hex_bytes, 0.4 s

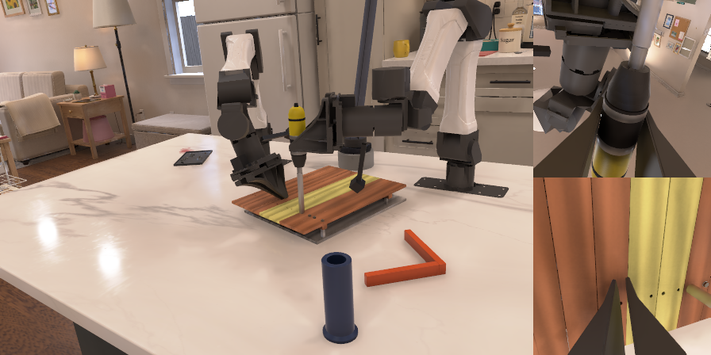R 1 356 924, 30 92 -24, 72 -39 -57, 8. L 35 230 847, -98 -2 22, -22 -2 -98, 32. Camera 411, -3 32 95, 100 10 0

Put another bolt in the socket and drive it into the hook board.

800800800800800800E3D5F981381E81E70B95EA5A
